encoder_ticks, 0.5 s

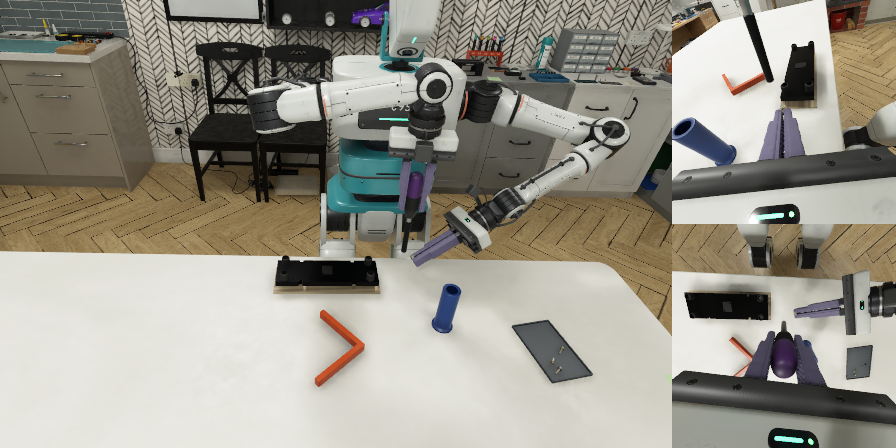R joints 103 13 -79 99 -75 101 -85, 374 4 255, 0 0 -100, 12 99 0, 31. L joints 78 65 -115 129 87 -7 148, 355 48 81, 24 -84 -49, -97 -23 -8, 3. Torso joints 312. Base. Camera 1098 -203 718, -81 5 -58, 3 100 4
3221,2192,1147,3170,1196,3199,1086,31,2933,2793,742,3518,3036,1970,3737,3,312,0,0,2048

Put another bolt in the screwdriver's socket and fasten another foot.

3217,2196,1130,3180,1190,3181,1070,21,2860,2793,795,3525,3012,1985,3779,0,311,0,0,2048
